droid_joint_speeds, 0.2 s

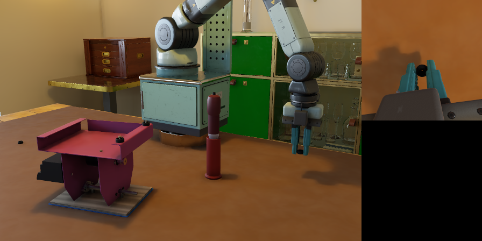R joints -77 53 0 99 1 28 67, 117 459 81, 0 1 -100, 15 -99 -1, 18. Camera 1062 734 417, -79 -56 -26, -57 82 -2

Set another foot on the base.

[0.35, -0.45, 0.05, 0.36, -0.06, 0.10, -0.32, 0.86]
